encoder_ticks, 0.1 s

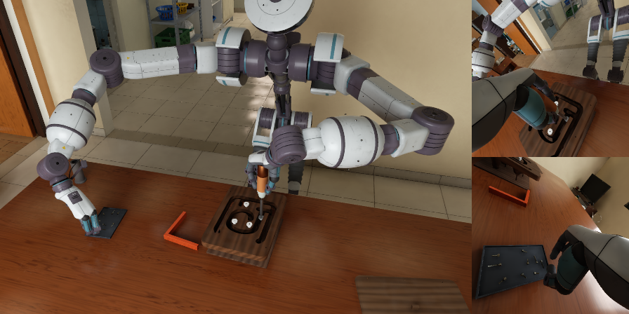R joints 126 63 -124 72 -36 48 102, 765 -516 29, 0 0 -100, 51 86 0, 5, tips 24 40 133, 27 76 135, 8 55 92. L joints 114 43 -82 106 -60 78 114, 603 56 213, 0 0 -100, 59 81 -1, 24, tips 21 -37 153, 34 -81 154, 9 -83 154. Torso joints 395. Base. Camera 1540 242 971, -79 -23 -56, -27 96 -2
3479,2767,642,2862,1635,2598,3204,5,24,40,133,27,76,135,8,55,92,3342,2536,1120,3251,1364,2941,3350,24,21,-37,153,34,-81,154,9,-83,154,395,0,0,2048

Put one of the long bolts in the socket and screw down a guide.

3479,2767,642,2862,1635,2598,3204,5,24,40,133,27,76,135,8,55,93,3341,2538,1121,3250,1366,2942,3347,10,23,-62,144,31,-69,151,9,-70,149,395,0,0,2048
